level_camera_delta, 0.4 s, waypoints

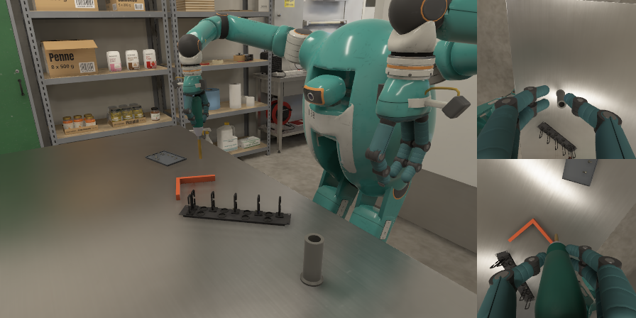R -144 290 1128, 4 100 -1, 44 -1 90, 27, tips 0 -22 145, 12 21 146, -12 22 146. L 236 218 494, 0 100 0, -85 0 -52, 22, tips 0 20 145, 12 -19 147, -12 -18 146. Base. Camera 1259, -1 36 93, 100 2 0

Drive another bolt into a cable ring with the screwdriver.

R414519625500446503485t500525488i500480492m500480493 L500500500500500500501t500499500i500500500m500500500 B500500500
